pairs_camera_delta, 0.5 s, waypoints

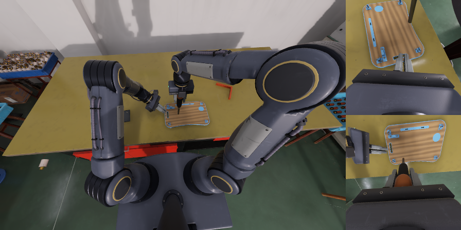R 36 -79 610, -1 50 87, 100 -7 5, 34. L -60 -28 771, 67 53 53, -27 83 -49, 4. Base. Camera 717, 0 -51 -86

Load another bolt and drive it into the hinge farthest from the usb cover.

R: position x=+60 y=-49 z=-20 rotation rx=-0.5 ry=+0.0 rz=+0.0 grip=-10 | L: position x=-128 y=-2 z=-9 rotation rx=+5.5 ry=-5.4 rz=+18.2 grip=+3 | base forward=+0 left=+0 turn_left=+0.0
